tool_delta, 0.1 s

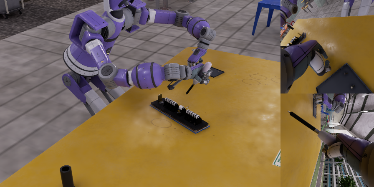R 309 755 1485, 86 48 -17, 31 -21 93, 0, tips 35 65 102, 20 40 65, 5 39 65, -10 38 58. L 289 885 1871, 15 99 -1, 83 -12 55, 1, tips 18 -35 106, 18 -59 108, 6 -43 73, -10 -40 66. Base. Camera 905, -2 48 88, 100 3 0

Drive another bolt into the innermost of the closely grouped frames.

R466465481499480488500t500501500i500507494m500508494r499507495 L507546502506506503501t500500500i500500500m500500501r500500501 B500500500
